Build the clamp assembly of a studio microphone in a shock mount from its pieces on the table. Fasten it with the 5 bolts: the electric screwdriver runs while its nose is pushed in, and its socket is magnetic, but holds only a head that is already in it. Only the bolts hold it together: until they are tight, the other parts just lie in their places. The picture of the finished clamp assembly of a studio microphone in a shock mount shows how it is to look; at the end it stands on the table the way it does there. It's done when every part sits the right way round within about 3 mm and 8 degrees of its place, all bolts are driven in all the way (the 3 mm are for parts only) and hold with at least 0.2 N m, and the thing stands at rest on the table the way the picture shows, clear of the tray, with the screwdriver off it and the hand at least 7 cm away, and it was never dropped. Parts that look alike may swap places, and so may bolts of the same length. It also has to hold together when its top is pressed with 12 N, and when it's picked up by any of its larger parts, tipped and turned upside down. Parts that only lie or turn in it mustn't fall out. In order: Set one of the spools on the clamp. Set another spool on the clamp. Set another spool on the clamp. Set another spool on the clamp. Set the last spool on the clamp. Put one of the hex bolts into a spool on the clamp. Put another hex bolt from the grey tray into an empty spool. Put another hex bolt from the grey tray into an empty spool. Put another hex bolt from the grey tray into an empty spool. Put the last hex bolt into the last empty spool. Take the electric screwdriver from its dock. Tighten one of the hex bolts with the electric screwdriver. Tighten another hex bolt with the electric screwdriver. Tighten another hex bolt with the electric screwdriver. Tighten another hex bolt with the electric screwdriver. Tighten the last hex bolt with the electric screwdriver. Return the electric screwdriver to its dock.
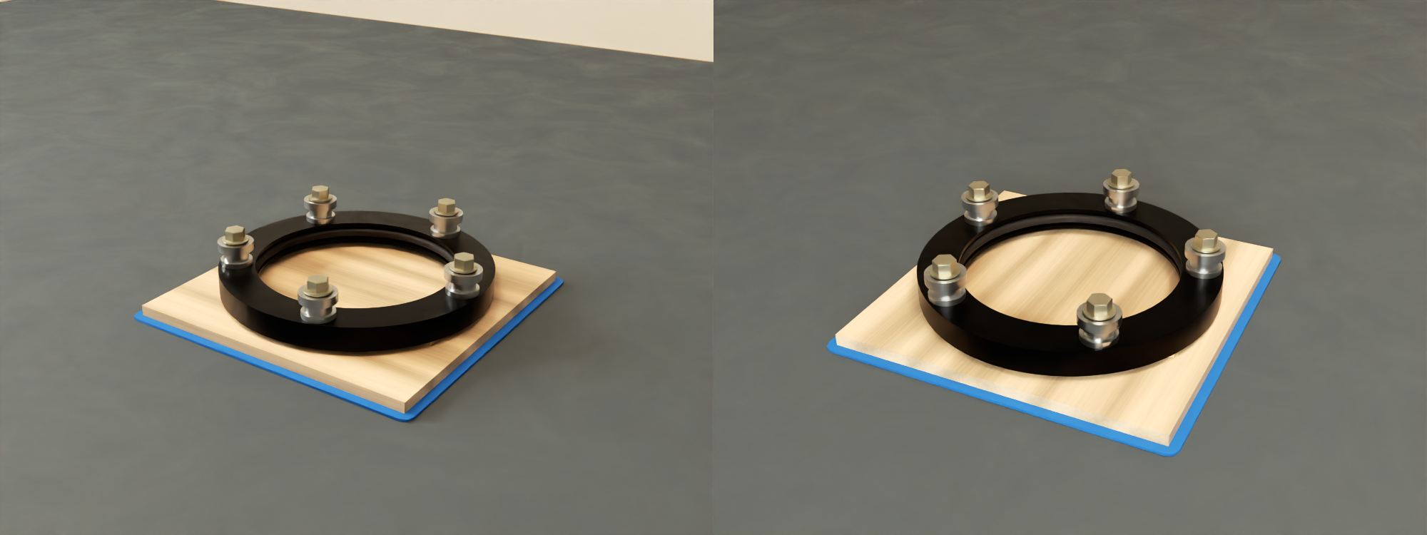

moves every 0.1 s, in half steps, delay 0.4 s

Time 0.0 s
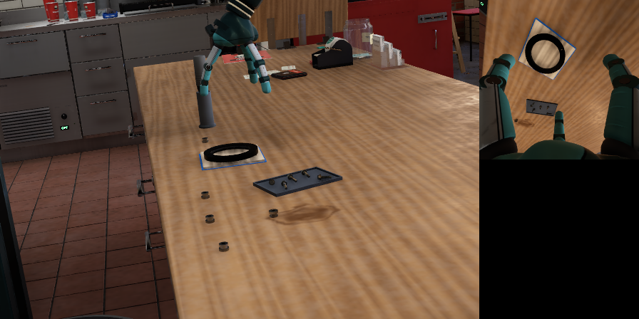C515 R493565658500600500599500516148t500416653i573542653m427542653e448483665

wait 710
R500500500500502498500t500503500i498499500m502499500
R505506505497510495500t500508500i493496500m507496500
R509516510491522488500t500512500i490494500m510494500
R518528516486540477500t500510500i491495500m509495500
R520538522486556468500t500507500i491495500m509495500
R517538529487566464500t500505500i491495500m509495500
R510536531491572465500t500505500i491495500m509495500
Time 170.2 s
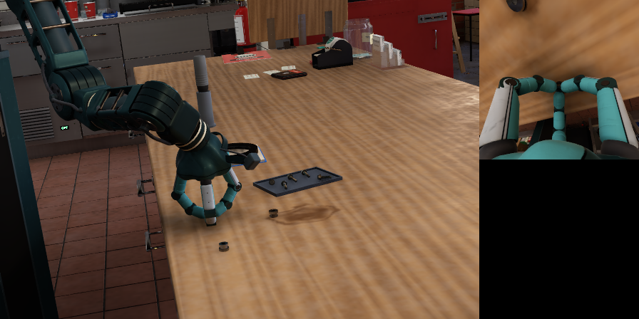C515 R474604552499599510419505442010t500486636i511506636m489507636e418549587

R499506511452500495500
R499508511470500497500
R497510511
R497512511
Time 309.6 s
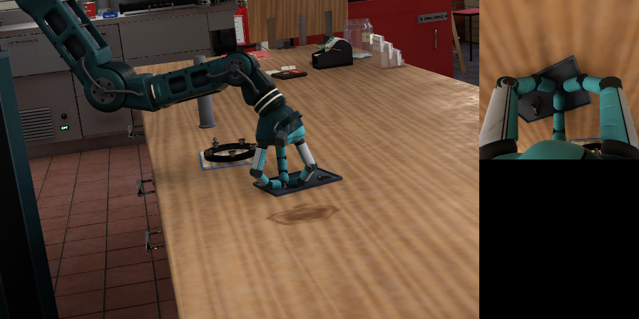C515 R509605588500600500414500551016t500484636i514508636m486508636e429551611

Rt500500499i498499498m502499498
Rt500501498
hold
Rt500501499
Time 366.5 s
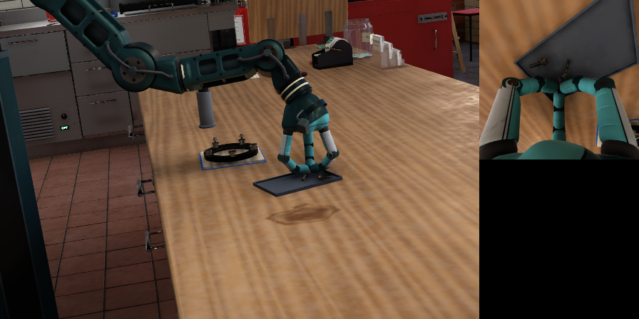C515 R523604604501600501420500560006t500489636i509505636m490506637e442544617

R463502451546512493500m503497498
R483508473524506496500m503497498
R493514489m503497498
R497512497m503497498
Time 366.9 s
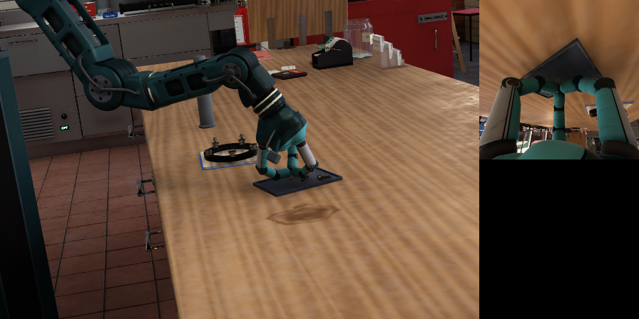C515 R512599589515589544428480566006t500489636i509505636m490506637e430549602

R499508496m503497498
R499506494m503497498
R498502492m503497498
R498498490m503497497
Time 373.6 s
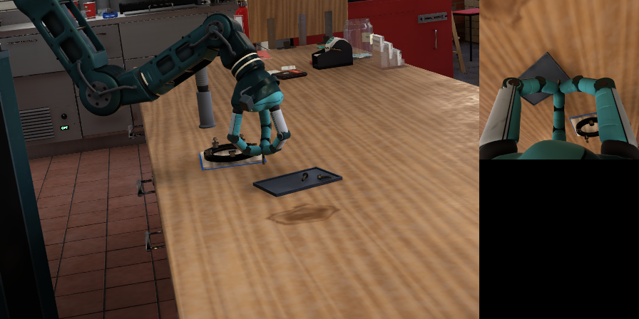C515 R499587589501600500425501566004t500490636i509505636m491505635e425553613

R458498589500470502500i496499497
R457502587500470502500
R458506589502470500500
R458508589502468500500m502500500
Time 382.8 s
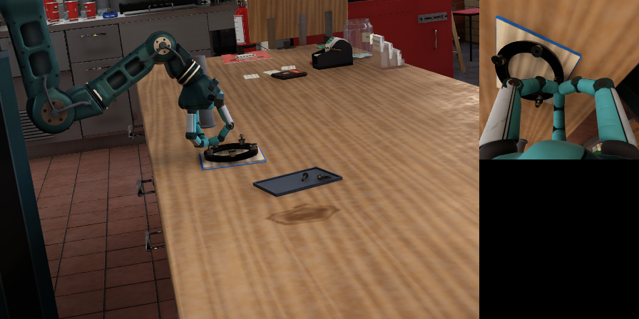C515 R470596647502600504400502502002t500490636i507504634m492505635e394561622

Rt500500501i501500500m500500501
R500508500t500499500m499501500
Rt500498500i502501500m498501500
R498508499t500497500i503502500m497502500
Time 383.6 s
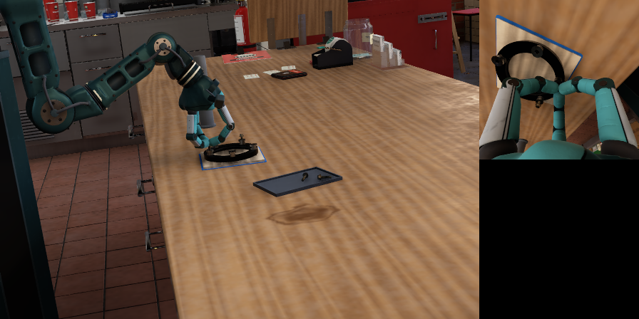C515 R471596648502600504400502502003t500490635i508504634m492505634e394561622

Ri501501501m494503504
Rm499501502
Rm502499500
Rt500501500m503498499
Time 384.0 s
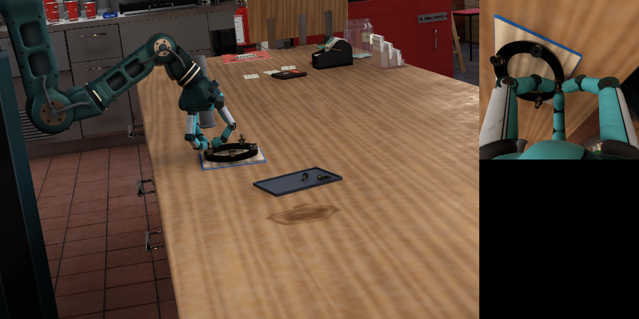C515 R470597648502600504400502502016t500483636i514508635m486508634e394561622

hold
hold
hold
hold
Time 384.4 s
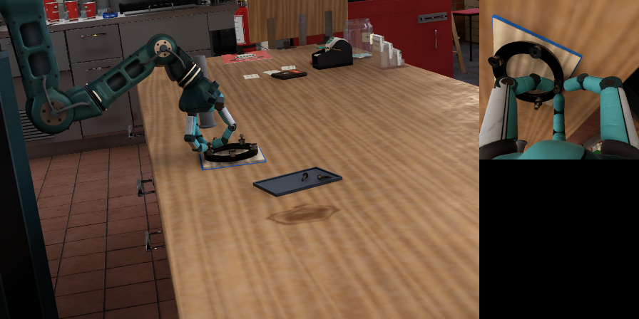C515 R470597647502600504400502502020t500482636i515509636m483510637e394561622

hold
hold
hold
hold
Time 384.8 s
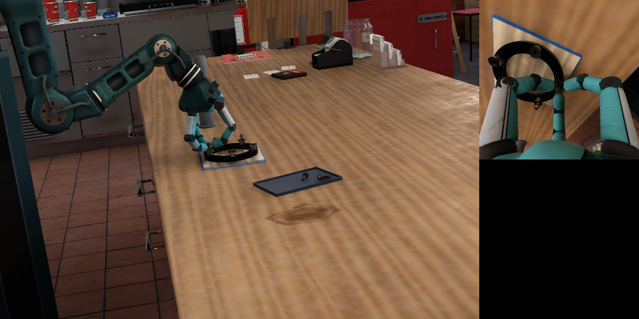C515 R470597647502600504400502502018t500483636i515509636m485509637e394561622

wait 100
R500504502498500500500t500495500i504502500m496502500
R502514501492500502500
R504518501493500504500
R502516500
R500512500t500506500i496498500m505497500
R498506499m505497500
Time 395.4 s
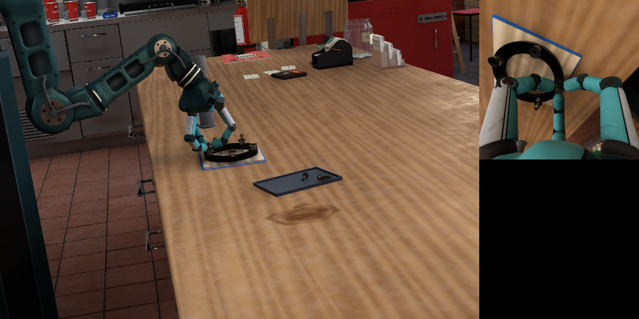C515 R470597648502600503400501502020t500482636i516509636m484509637e394561622

Ri496498500
Rt500504500i496498500m505497500
Ri496498500
Rt500501500i496498500m502499500
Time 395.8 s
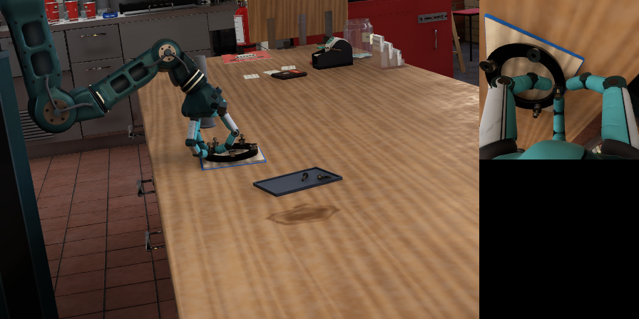C515 R471601648500600500400500502025t500480636i518510636m482510637e395561622

Rt500500499i498499499m502499498
Rt500502498i497499497m503498497
hold
Ri498499498
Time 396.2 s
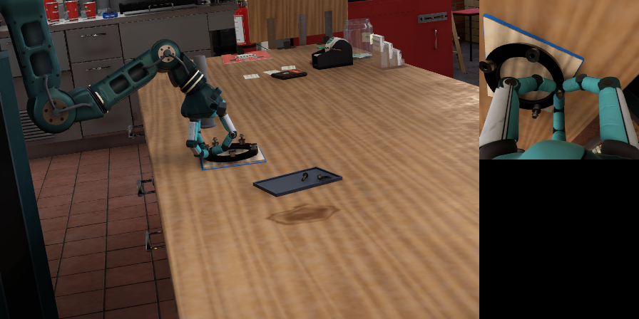C515 R471601648500600500400500502014t500485637i514508637m487508637e395561622

hold
Rm502498499
hold
hold
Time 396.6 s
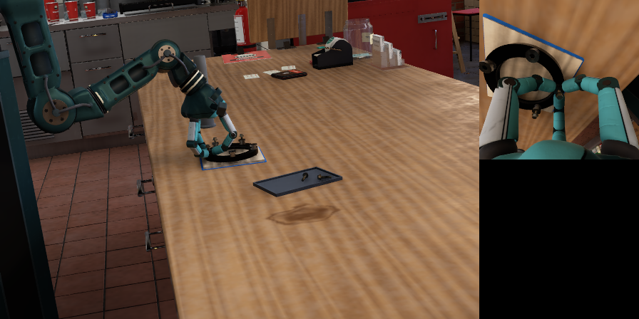C515 R471601647500600500400500502013t500485636i512507636m487507636e395561622

hold
hold
hold
hold
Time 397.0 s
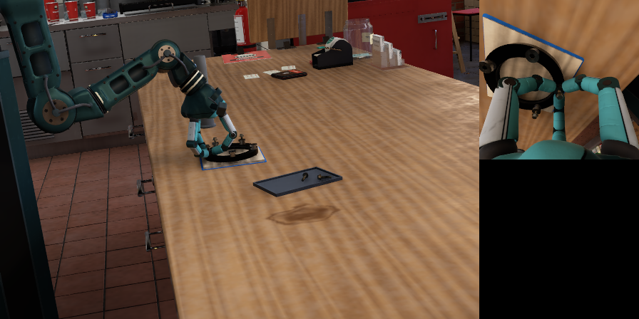C515 R471601647500600500400500502013t500485636i513507636m487507636e395561622

Rm502498498
Rm502498498
Rm502498499
Rm502498499
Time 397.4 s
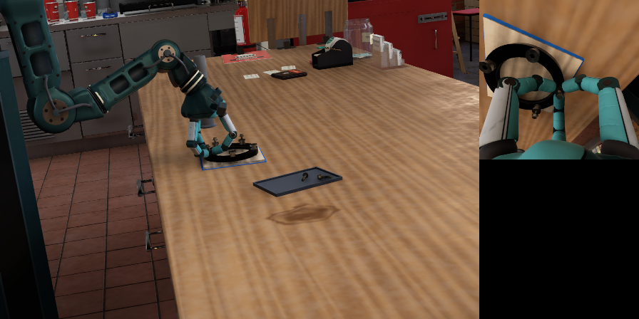C515 R471601647500600500400500502013t500485636i513507636m487507636e395561622

Rm502498499
Rm502498498
Rm502498498
Rm502498498
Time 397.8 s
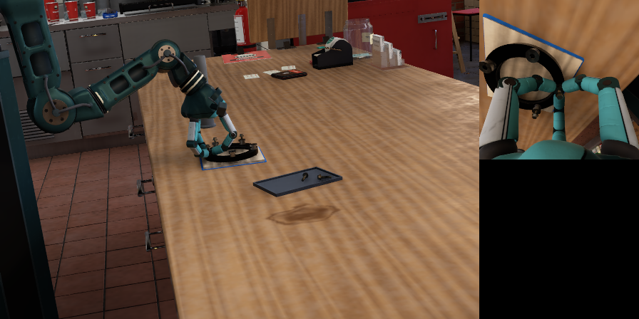C515 R471601647500600500400500502013t500485636i513507636m487507636e395561622

Rm502498499
Ri499498499m502498499
Rm502498499
Rm502497498
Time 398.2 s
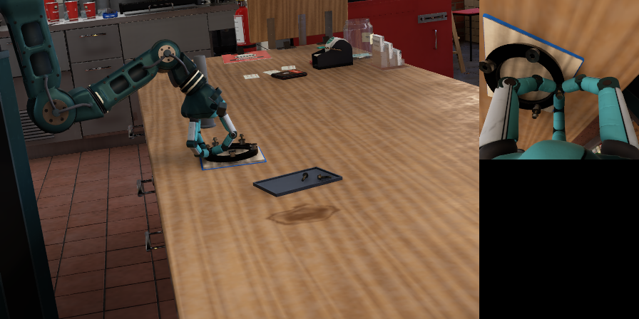C515 R471601647500600500400500502013t500485636i513507636m487507636e395561622

Rm502497498
Ri498499498m503498498
Ri498499499m502499499
hold
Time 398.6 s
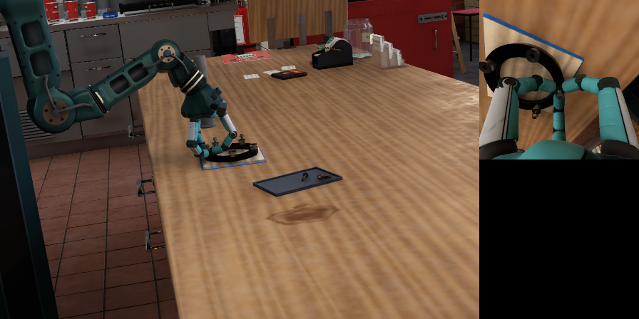C515 R471601647500600500400500502013t500485636i513507636m487507636e395561622

hold
hold
hold
hold
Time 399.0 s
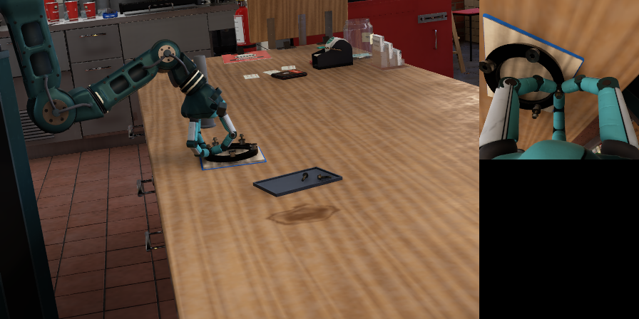C515 R471601647500600500400500502010t500486635i512507635m489506635e395561622

hold
hold
Rm501499500
hold
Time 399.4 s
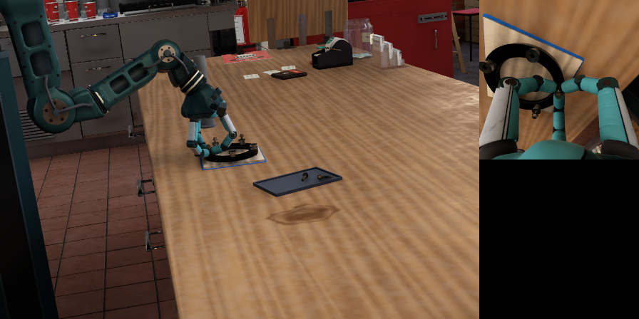C515 R471601647500600500400500502010t500486636i512507635m489506635e395561622

hold
hold
Rm502499499
hold
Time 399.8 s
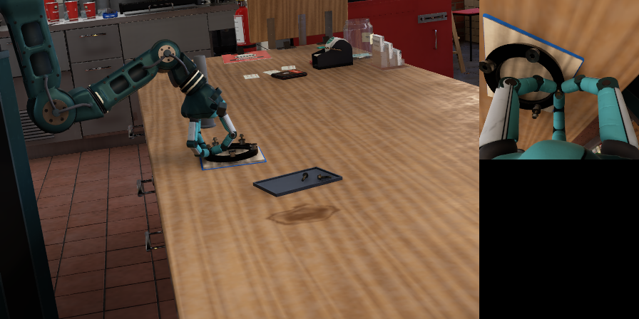C515 R471601647500600500400500502010t500486636i512507635m489506635e395561622

hold
hold
hold
hold
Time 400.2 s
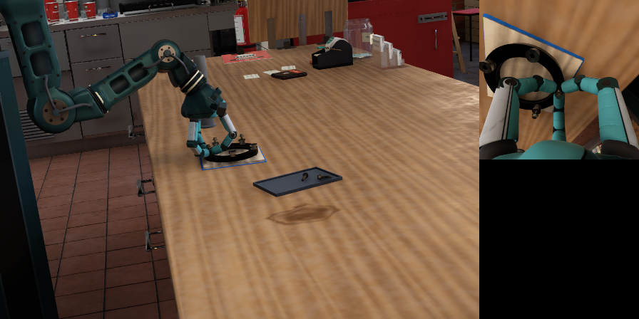C515 R471601647500600500400500502010t500486636i512507635m489506636e395561622

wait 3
Ri499499500
Ri499499500m501499499
Ri500499500m501500500
Rt500499500i500500499m499500500
Rt500498500i501501499m499501500
Rt500497500i502501500m498501500
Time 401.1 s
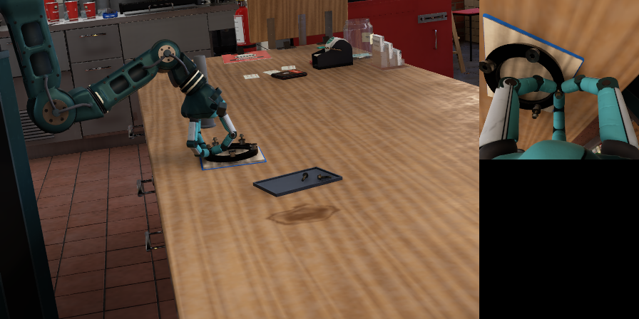C515 R471601647500600500400500502010t500486636i512507635m489506636e395561622

Rt500497500i503502500m497501500
Rt500495500i505503500m494503500
Rt500495500i505503500m494503500
Rt500496501i504502501
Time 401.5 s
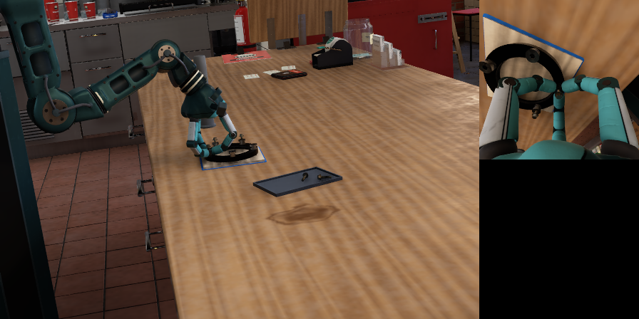C515 R471601647500600500400500502011t500485636i512507635m489507636e395561622

hold
Rm499501501
R498492500
R498484500
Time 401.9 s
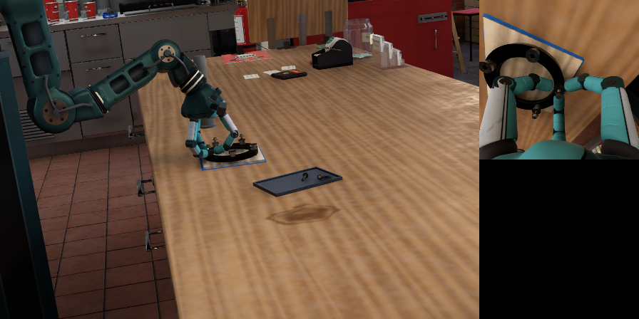C515 R471601647500600500400500502022t500480636i517510635m484509636e395561622

R500482500
R500484500
R500490500
hold
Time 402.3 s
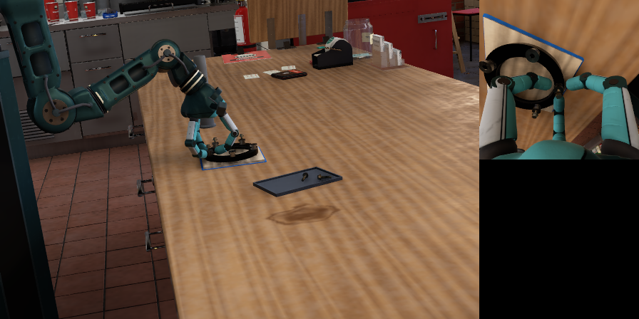C515 R470600647500600500400500502027t500478637i519511636m481511636e395561622

hold
hold
hold
hold
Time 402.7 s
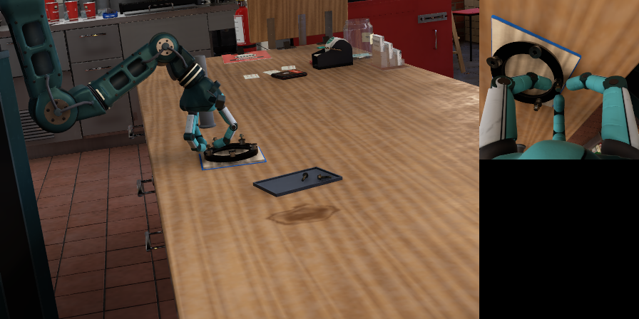C515 R470597647500600500400500502027t500478637i519511636m481511637e396560622

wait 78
R500492500
R500482500t500501500m501500500
R512476489500508500500i499500501
R532474470500520500500
R550478451500532500500t500501499i499500499m501499499
R563488437498540500500t500504498i496497497m505497497
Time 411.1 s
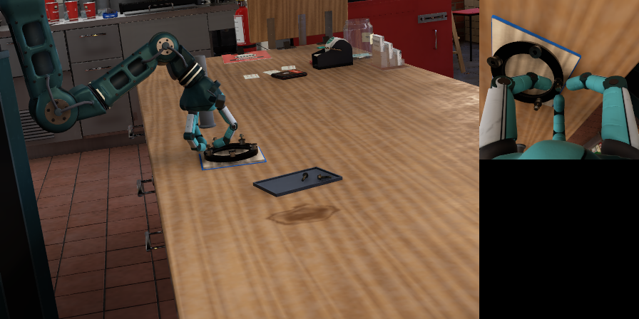C515 R470596647500600500400500502027t500478637i519511636m481511637e396560622

R567496430498542500500t500508496i491495494m510494494
R567498430500544500500t500512493i485491489m515491489
R569500429500546498500t500510494i487492491m513493491
R570504431498544499500t500507497i491495496m508495496
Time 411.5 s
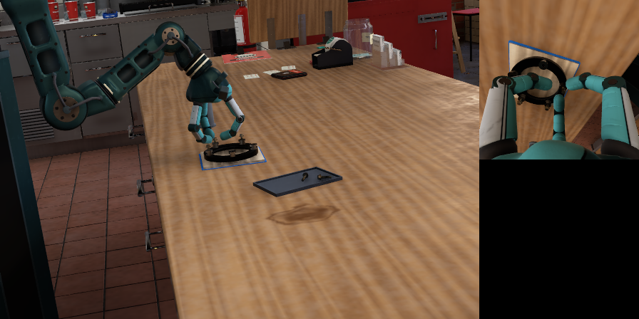C515 R475592643500600501401500512026t500479637i518511637m482510637e402560624

R570508431498544500500t500494506i506504507m493504508
R570510431498544499500t500493506
R570514431498544499500m493504505
R566516434498544499500
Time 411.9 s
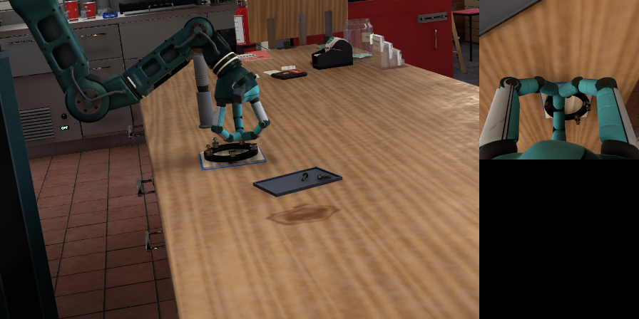C515 R492591626500600501412499548001t500490630i508504629m493504629e416557624

R561516440500542498500
R558514444500536498500
R541516459498526499500
R520520481498514499500
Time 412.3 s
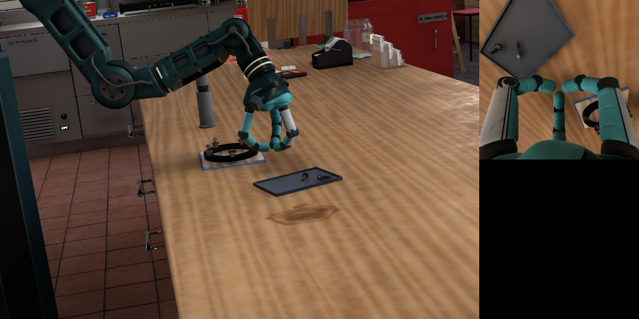C515 R507593611499600500433499575013t500485636i513507636m487507636e432550621

R505516495
hold
hold
hold
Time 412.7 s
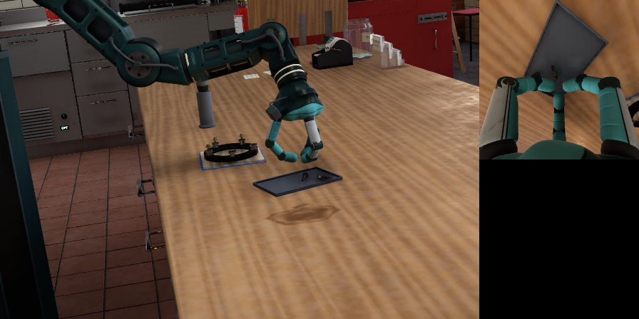C515 R519597599500600500456500590015t500484636i514508636m486508636e446540618

R500502502
hold
hold
hold
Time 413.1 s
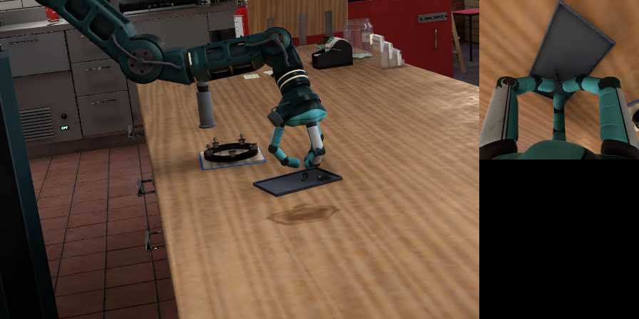C515 R520599598500600500458500591015t500484636i514508636m486508636e447539617

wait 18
R500502500
R500508498
R500516498
R500524500
R500526500
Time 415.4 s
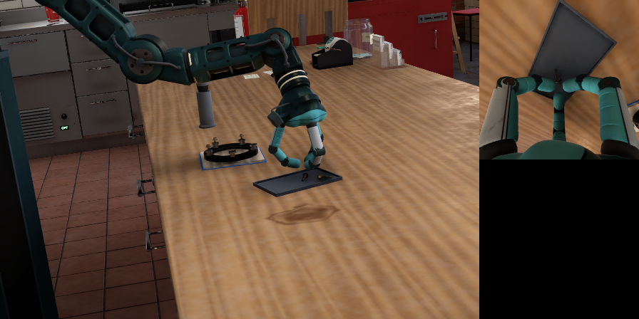C515 R520599598500600500458500591015t500484636i514508636m486508636e447540617

R500520500
R500512500
hold
hold
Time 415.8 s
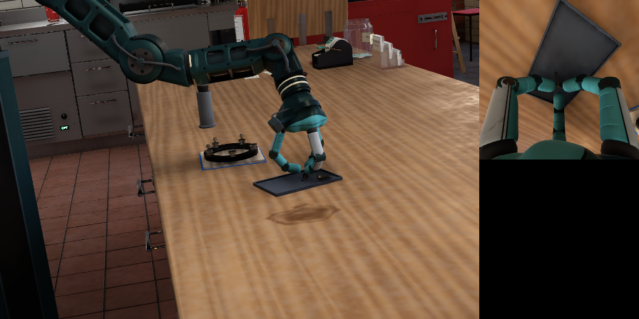C515 R520603598500600500458500591015t500484636i514508636m486508636e447539617

Rt500502500i499499500m501499500
Rt500505500i496498500m504498500
hold
Rt500504501i496498501m504498501
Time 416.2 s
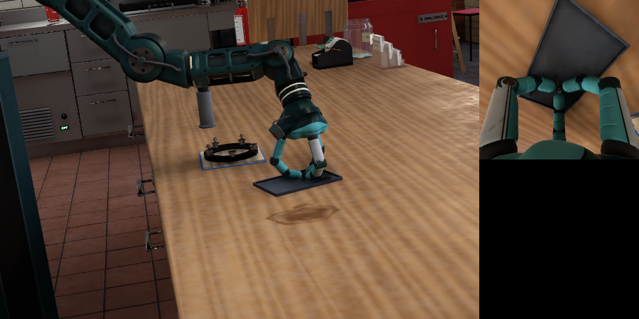C515 R520605598500600500458500591015t500484636i514508636m486508636e447539617

Rt500499501i499499501m500500501
R498504499t500501499i498499498m502499498
Rt500501498m503498497
hold
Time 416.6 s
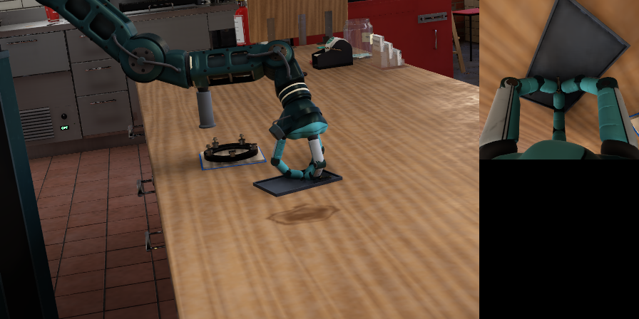C515 R520605598500600500458500591008t500488636i511506636m489506636e447539617

Rm502499499
hold
hold
hold
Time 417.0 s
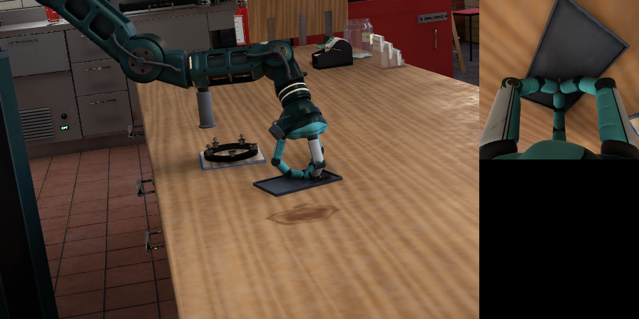C515 R520605598500600500457500591007t500489636i510506636m490506636e447539617

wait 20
Rm502498499
Rm502498499
Rm502498499
Rm502498499
Rm502498499
Rm502498499
Rm502498499
Rm502498499
Rm502498499
Rm502498499
Rm502498499
Ri499499500m502498499
Rm502498499
Rm502498499
R498496500i499499499
R498484499502498500500i499499499m502498498
R488478484517498492500i498498499m502498498
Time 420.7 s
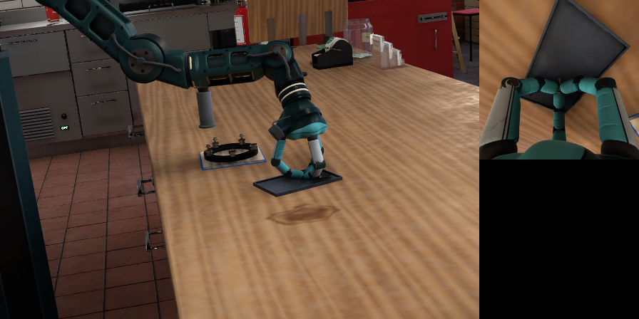C515 R520605598500600500458500591006t500489635i510506635m490506635e447539617

R472478464538496478500i498498499m502498498
R458482448552494469500i498498499m502498499
R455486441557492463500m502498499
R458492446553494464500i499499499m502498499
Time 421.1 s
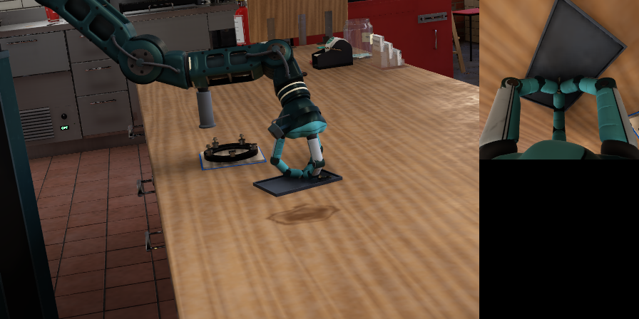C515 R520604598500600500457500590007t500489635i510506636m490506636e446540617

R466496455546496468500m502498498
R478504470532498478500i499498499m502498498
R488512486m502498498
R497514495i498498499m502498499
